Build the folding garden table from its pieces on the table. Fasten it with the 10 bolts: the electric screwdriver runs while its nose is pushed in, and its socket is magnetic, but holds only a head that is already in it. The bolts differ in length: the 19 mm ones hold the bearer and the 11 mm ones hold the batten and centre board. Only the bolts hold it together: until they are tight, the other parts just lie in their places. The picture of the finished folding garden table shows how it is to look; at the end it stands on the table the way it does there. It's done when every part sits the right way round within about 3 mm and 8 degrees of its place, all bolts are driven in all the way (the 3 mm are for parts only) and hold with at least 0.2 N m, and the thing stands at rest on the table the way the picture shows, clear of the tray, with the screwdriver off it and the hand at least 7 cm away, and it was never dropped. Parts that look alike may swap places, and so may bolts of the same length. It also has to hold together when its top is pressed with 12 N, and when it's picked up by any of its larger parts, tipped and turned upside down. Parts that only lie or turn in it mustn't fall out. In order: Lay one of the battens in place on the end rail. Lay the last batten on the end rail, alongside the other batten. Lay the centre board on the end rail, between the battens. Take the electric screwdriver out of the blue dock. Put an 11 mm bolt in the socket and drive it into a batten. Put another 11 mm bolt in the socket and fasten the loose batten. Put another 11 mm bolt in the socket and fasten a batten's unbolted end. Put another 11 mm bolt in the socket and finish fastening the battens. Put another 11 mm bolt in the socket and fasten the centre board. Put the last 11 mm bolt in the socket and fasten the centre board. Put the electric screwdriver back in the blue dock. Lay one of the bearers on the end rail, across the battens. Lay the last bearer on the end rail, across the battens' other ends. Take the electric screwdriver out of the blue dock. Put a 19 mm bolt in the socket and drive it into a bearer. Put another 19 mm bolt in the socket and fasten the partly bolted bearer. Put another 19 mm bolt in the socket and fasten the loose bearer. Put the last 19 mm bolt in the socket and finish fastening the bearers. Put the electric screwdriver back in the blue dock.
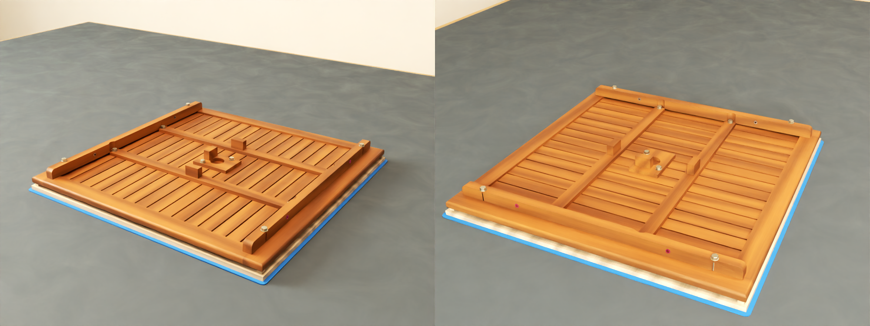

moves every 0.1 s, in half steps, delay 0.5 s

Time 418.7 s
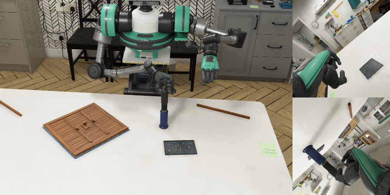C532 R523717607489504401598519490011t518528606i517566608m506543574r490541566l479539559e427724683 L563684569495596472518528594010t518471606i518435608m506456574r490460566l479461559e621668670

hold
hold
hold
hold
Rt500496506i499505508m500500507r500499502
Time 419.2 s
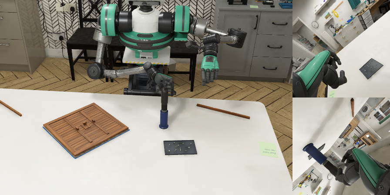C532 R522717604489504401598519490011t518528606i517566608m506543574r490541566l479539559e427724681 L563684569495596472518528594010t518471606i518435608m506456574r490460566l479461559e621668670

Rt500484515i500519516m499508527r499499518l501498509
Rt499472517i500533515m498535546r498515543l500504532
Rt499468510i501531506m498558540r497547552l496532547
Rt499475502i502518500m499553521r498560535l490560534
Rt498487499i502507499r499545511l494555511
Rt498495499i503502500m500511500r500520499l497534493
Rr500511498l501512494
Rl500506497
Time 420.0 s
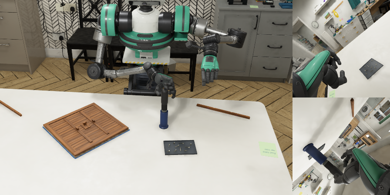C532 R522717604489504401598519490057t517507624i517594625m505563615r489545600l480538583e427724681 L563684569495596472518528594010t518471606i518435608m506456574r490460566l479461559e621668670

Rr500505499
hold
hold
hold
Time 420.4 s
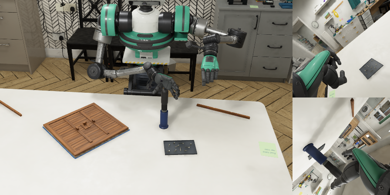C532 R522717604489504401598519490096t515488623i519606624m504605626r487599623l472599605e427724681 L563684569495596472518528594010t518471606i518435608m506456574r490460566l479461559e621668670

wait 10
R498500499
R499498490
R500498478
R499500461
R496502447
R494502436
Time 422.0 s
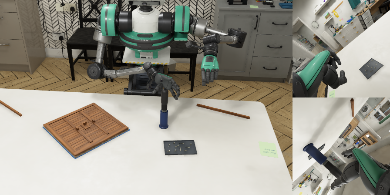C532 R522717604489504401598519490096t515488623i521606624m504606626r487607622l472604603e427724681 L563684569495596472518528594010t518471606i518435608m506456574r490460566l479461559e621668670

R492500431
R492502431
R493500434
R493500441
